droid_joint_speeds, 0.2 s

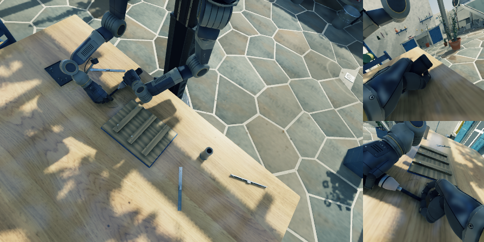R joints 9 23 -18 55 48 -87 -78, 408 -73 -4, -31 6 -95, 11 99 2, 0, tips 18 39 106, 22 51 108, 7 45 63, -10 43 56, -22 42 51. L joints 37 -3 -59 68 65 -78 -95, 213 -82 -9, -33 -39 -86, 11 89 -44, 0, tips 36 -63 103, 20 -36 70, 6 -34 70, -9 -30 66, -21 -29 64. Torso joints 659. Base. Camera 665 458 907, -42 -15 -89, -63 76 17

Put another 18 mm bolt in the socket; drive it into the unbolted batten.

[0.00, 0.00, 0.00, 0.02, 0.00, -0.01, 0.01, 1.00, 0.000, 0.000, 0.000, 0.000, 0.000, 0.000, 0.000, 0.000, 0.000, 0.000, 0.000, 0.000, 0.000, 0.000, 0.000, 0.01, -0.01, 0.01, 0.01, -0.02, -0.01, 0.00, 1.00, 0.000, 0.000, 0.000, 0.000, 0.000, 0.000, 0.000, 0.000, 0.000, 0.000, 0.000, 0.000, 0.000, 0.000, 0.000, 0.000, 0.000, 0.000, 0.00]
